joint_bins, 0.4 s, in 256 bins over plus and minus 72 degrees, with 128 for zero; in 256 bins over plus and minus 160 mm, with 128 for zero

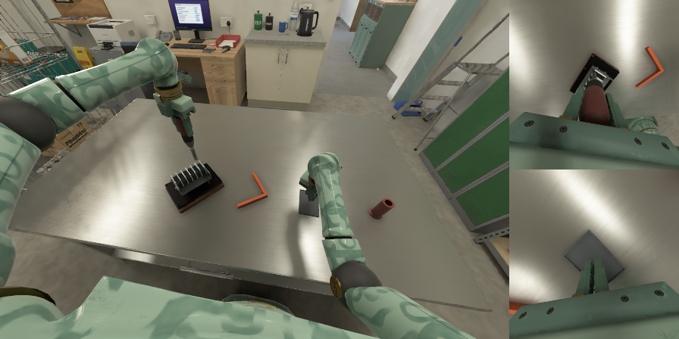R joints 31 -10 -8 79 30 -122 84, 518 -149 45, 12 -9 -99, -55 -84 1, 4. L joints 91 46 -80 76 124 -117 49, 561 329 271, 0 1 -100, -35 -94 -1, 37. Torso joints 353. Base. Head 10 50. Camera 137 14 625, 63 11 -77, 17 -98 0

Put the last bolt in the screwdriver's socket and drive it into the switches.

120 138 101 143 121 137 102 14 135 127 122 154 136 127 156 63 128 128 128 128 128 128
